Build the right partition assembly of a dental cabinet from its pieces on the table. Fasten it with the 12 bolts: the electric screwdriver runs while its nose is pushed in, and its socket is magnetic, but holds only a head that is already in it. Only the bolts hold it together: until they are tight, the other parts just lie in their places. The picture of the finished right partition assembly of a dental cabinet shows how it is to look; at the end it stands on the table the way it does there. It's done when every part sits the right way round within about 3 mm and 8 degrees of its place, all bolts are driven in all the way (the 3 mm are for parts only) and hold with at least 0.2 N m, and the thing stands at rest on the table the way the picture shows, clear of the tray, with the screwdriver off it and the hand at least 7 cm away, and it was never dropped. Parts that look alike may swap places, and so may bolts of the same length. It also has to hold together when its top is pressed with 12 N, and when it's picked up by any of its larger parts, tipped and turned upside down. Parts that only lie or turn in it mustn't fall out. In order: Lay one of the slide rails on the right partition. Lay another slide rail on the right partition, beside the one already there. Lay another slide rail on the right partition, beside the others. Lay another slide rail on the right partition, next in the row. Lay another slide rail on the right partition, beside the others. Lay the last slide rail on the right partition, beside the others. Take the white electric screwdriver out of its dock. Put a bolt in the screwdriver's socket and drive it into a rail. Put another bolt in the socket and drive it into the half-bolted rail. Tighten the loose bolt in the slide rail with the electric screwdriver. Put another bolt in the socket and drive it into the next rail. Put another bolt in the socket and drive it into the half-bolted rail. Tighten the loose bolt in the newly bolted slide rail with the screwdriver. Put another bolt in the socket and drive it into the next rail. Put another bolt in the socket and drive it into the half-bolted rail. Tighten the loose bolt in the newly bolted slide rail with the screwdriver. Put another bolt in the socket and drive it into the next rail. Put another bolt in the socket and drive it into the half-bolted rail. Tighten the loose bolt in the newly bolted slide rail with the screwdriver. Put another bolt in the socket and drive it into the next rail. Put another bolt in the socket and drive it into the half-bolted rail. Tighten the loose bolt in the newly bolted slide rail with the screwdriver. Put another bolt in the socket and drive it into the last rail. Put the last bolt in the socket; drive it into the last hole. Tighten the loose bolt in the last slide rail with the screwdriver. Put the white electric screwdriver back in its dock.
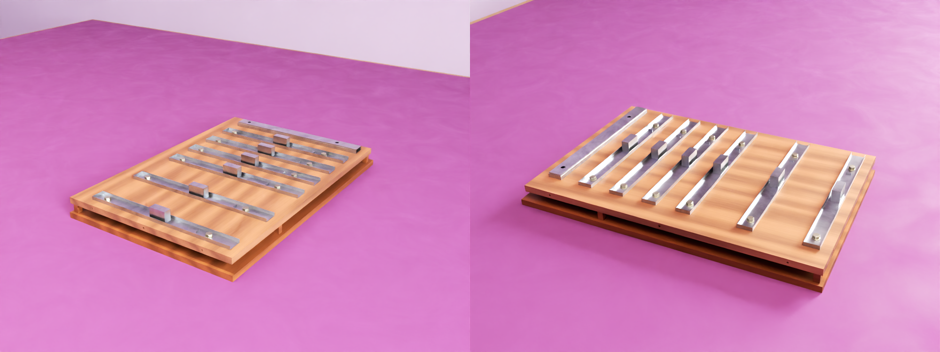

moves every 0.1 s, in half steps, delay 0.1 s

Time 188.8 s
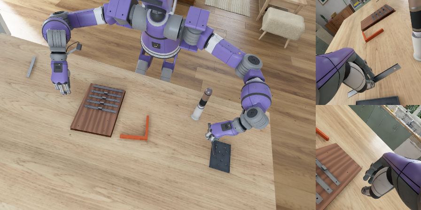C554 R423692401500600500509500400015t515532625i524562626m506562626r490540566e398669492 L591705358500600500600500505005t515465624i523446626m507445625r490459562e628657427

Li500502499 B498489500
B499493500
hold
hold
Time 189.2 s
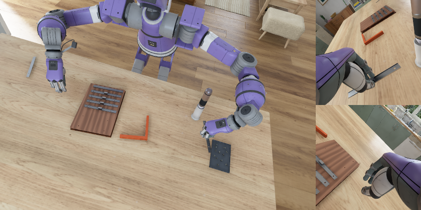C554 R419692403500600500509500400015t515532625i524562626m506562626r490540566e395669493 L588705359500600500600500505005t515465624i524445626m507445625r490459562e625657428

hold
hold
hold
hold
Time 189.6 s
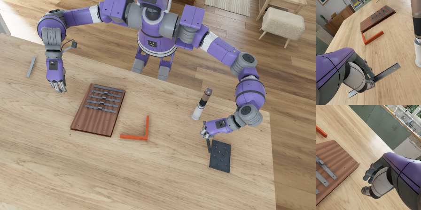C554 R419692403500600500509500400015t515532625i524562626m506562626r490540566e395669493 L588705359500600500600500505005t515465624i524445626m507445625r490459562e625657428

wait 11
L500498500
L497492501
L493482502500498500500
L487462502500496500500
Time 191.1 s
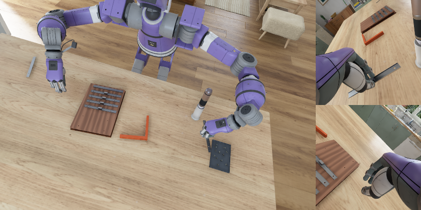C554 R419692402500600500509500400015t515532625i524562626m506562626r490540566e395669493 L587703359500600500600500506005t515465624i524445626m507445625r490459562e626656429

L480440504500494500500
L473420504500492500500
L467408504500490500500
L462402506500490500500
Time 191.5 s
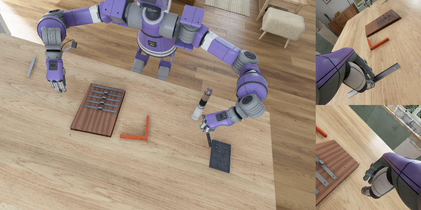C554 R419692403500600500509500400015t515532625i524562626m506562626r490540566e395669493 L581685360500600500599500513005t515465624i524445626m507445625r490459562e626653428

L460400506500490500500
L462400506502488501500e486468485
L463400505502488501500
L465404505500488500500
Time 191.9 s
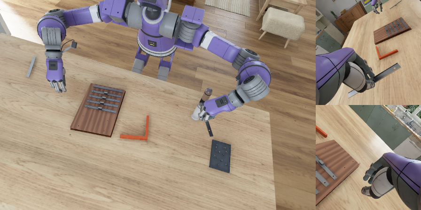C554 R419692402500600500509500400015t515532625i524562626m506562626r490540566e395668494 L574665362500600500598500520005t515465624i524445626m507445625r490459562e623646425

L464408507500488500500
L453418510500486500500e478464482
Re499506497 L442438510500482500500
L425458511500478500500e481476487
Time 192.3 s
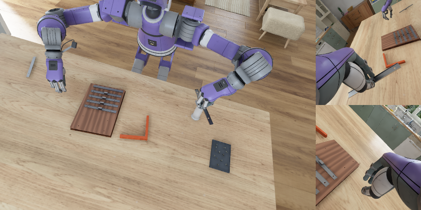C554 R419692402500600500509500400015t515532625i524562626m506562626r490540566e395668494 L564648363500600500595500531005t515465624i524445626m507445625r490459562e618640421

L413478514500474500500
L401486518497470501500
L394500520499468502500
L395498518499468502500e463480477
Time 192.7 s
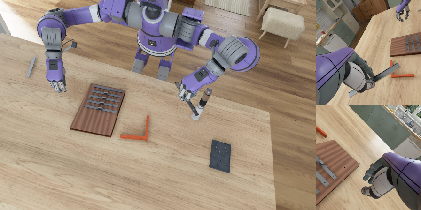C554 R419692403500600500509500400015t515532625i524562626m506562626r490540566e395668494 L543645367500600500587500550005t515465624i524445626m507445625r490459562e613636417

L394498516500468500500
L398498517500468500500
L393500517499468502500
L395502518499468502500e431464473
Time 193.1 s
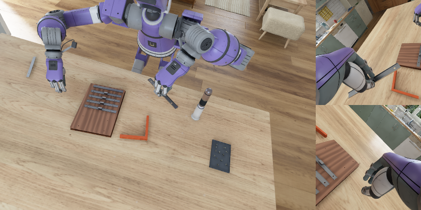C554 R419692403500600500509500400015t515532625i524562626m506562626r490540566e395669493 L521645370501600500572499569005t515465624i524445626m507445625r490459562e600630411

L398498517499468502500
L398498517499468502500
L398504517500468500500
L401504518500470500500e404466491
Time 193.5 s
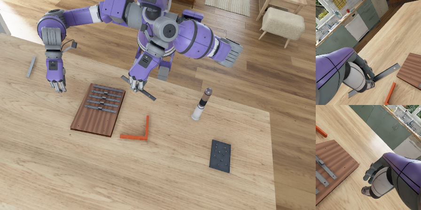C554 R419692402500600500509500400015t515532625i524562626m506562626r490540566e395669493 L496645374501600501551499586005t515465624i524445626m507445625r490459562e581623406

L407510520499472502500
L416528519499474502500
L428548514500478500500
L444572509500484500500
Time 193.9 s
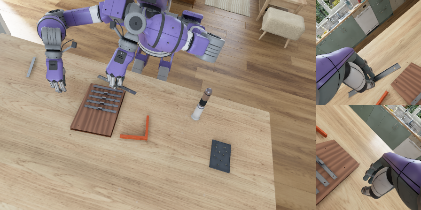C554 R419692403500600500509500400015t515532625i524562626m506562626r490540566e395669493 L480651377501600501536499593005t515465624i524445626m507445625r490459562e563620405

L458586505499488502500e461528491
L465596505499488502500
L464598507500490500500
L464600507500490500500
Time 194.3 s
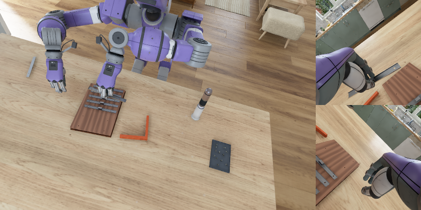C554 R419692403500600500509500400015t515532625i524562626m506562626r490540566e395670493 L471671379500600501528499596005t515465624i524445626m507445625r490459562e554628403

L469600505500490500500e462542494
Re501494503 L469600505500490500500
L466600506500490500500
L469598505499492502500
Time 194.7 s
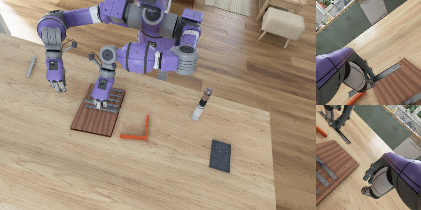C554 R419692402500600500509500400015t515532625i524562626m506562626r490540566e395669493 L464692380500600501520499598005t515465624i524445625m507445625r490459562e545637402

L474598502500492500500
L479582501498494499500
L482566504497496501500
L490546505499496502500
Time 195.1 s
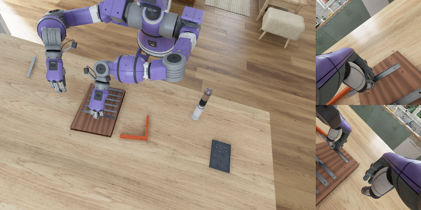C554 R419692402500600500509500400015t515532625i524562626m506562626r490540566e395669493 L459711380500600500516500599005t515465624i524445625m507445625r490459562e538648403

L495528503
L498514499
L500508500
hold
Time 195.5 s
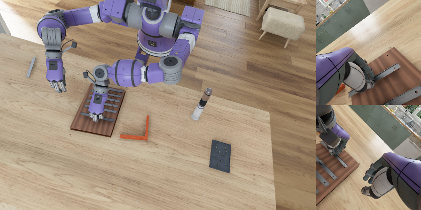C554 R419692402500600500509500400015t515532625i524562626m506562626r490540566e395669493 L459715381500600500515500599005t515465624i524445625m507445625r490459562e537651403

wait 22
L499500502
L497504501
L495508503
L496510501500498500500e491498503
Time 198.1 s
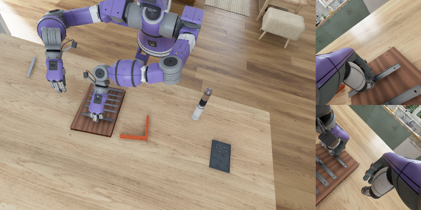C554 R419692403500600500509500400015t515532625i524562626m506562626r490540566e395669493 L458716381500600500515500599005t515465624i524445625m507445625r490459562e536652403

L497510501
L497506501
L497506501
L498506499
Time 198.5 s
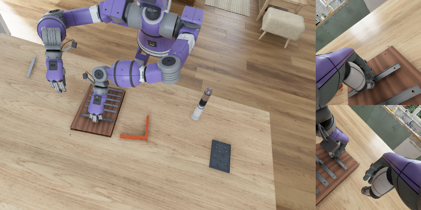C554 R419692403500600500509500400015t515532625i524562626m506562626r490540566e395669493 L458717381500600500514500599005t515465624i524445625m507445625r490459562e535652404

hold
L500504500
hold
L500504500
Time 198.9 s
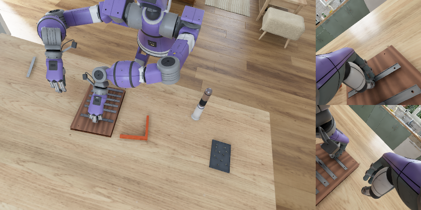C554 R419692403500600500509500400015t515532625i524562626m506562626r490540566e395669493 L457719381500600500514500599005t515465624i524445625m507445625r490459562e535652404

Li499503499m500501500
L500500500
hold
hold
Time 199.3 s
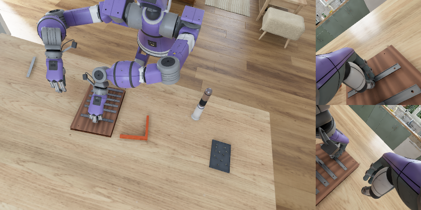C554 R419692403500600500509500400015t515532625i524562626m506562626r490540566e395669493 L457718381500600500514500599005t515465624i524446625m507445625r490459562e535652404

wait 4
Lt501497499i500502500
Lt500499500i500501500
Lt500501500i500499500m500499500
Lt500501500m500498500
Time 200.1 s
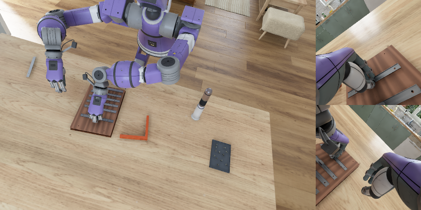C554 R419692403500600500509500400015t515532625i524562626m506562626r490540566e395669493 L457718381500600500514500599005t515465625i524446626m507445625r490459562e535652404

Lt500502500i500497500m500497500
Lt500503500i500496500m500497500
Lt500503500i500494500m500495500r500501502
Lt500501500i500495500r500501503
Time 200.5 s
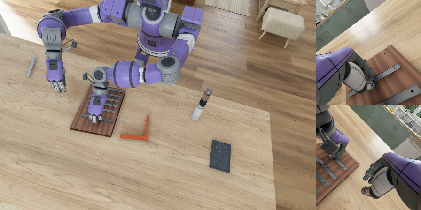C554 R419692403500600500509500400015t515532625i524562626m506562626r490540566e395669493 L457719381500600500514500599012t515468624i524442625m507441625r490459562e535652404

Lr500501503
Lr500500502
hold
Lr500500501
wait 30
R497500503500502500500 L500498500
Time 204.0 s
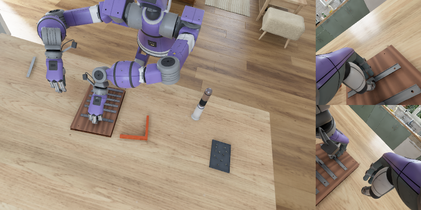C554 R419692403500600500509500400015t515532625i524562626m506562626r490540566e395669493 L457719381500600500514500599015t515468625i524438626m507438625r490460566e535652404

R493502508500504500500 L500496500
R481506519500512500500t500496500i500503500m500503500 L500488500
R465512535500524500500 L500480500
R450518549500532500500i500503500 L500466500
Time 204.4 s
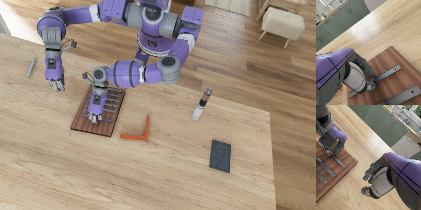C554 R415694407500600500500500400019t515529625i524564626m506564626r490540566e394666500 L457716381500600500514500599015t515468625i524438626m507438625r490460566e535651404

R438522560500540500500 L504450499
R429526567500546500500 L511434499
R428526573500548500500 L515420499500502500500e520452496
R429524574500548500500 L518410497
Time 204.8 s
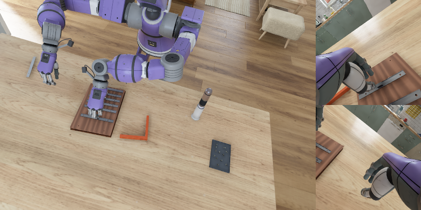C554 R401699421500600500468500405022t515528625i524565626m506565626r490540566e394646518 L459703381500600500514500599015t515468625i524438626m507438625r490460566e538644403

R426526572500548500500e524418548 L521400494498504499500
R427526569500548500500 L524402497
R424524570500550500500 L524398497500502500500e530444504
R426524572502548501500 L523400499500504500500
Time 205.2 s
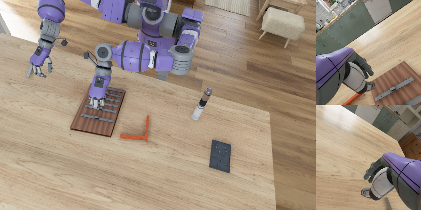C554 R385705436500600500436500423022t515528625i524565626m506565626r490540566e399631527 L464681380499600499516501599015t515468625i524438626m507438625r490460566e545632403

R428526571502548501500 L523404499498504499500
R428530573500548500500 L528404499498504499500e528452511
R426526572499548502500 L530398499
R428524571502548501500 L536404499500504500500
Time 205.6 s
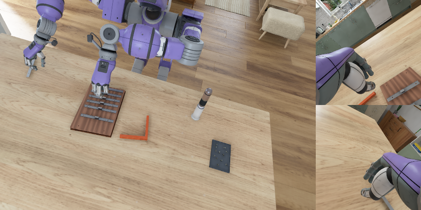C554 R367711453500600499411500454022t515528625i524565626m506565626r490540566e402627530 L471657380499600498520502598015t515468625i524438626m507438625r490460566e551622405

R428524571502548501500 L545418498498506499500
R433524569502544501500 L561440495497508501500
R444518555502536501500 L576464493497510501500e580488501
R459514541500528500500 L592480490496512501500
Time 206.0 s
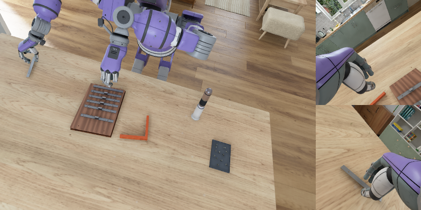C554 R355715466501600500402501480022t515528625i524565626m506565626r490540566e402627531 L482646379498600496525504597015t515468625i524438626m507438625r490460566e564617406

R475510523499518502500 L601492489496512501500
R488506511 L602498490496514501500
R495502503502502501500 L602500491496514501500e608524517
L603500494497514501500
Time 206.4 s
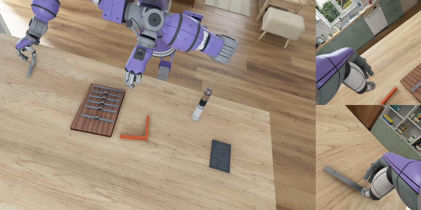C554 R351717469500600500401500488022t515528625i524565626m506565626r490540566e402628530 L504645377497600492535508593015t515468625i524438626m507438625r490460566e587622408

L609498494497514501500
L609500494496514501500
L603500494496512501500e593534550
L599504493497512501500
